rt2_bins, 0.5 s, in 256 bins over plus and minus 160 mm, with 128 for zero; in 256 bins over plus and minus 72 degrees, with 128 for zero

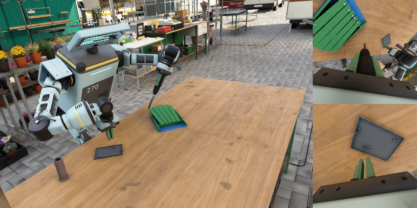R 407 -221 820, -11 6 -99, -17 -98 -4, 8. L 503 134 1023, -22 -47 -86, 6 -88 47, 33. Base. Camera 1285 -902 1484, -56 72 -41, 81 58 -9

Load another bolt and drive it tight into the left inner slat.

0 126 117 113 125 130 124 234 128 128 128 128 128 128 255 128 128 128
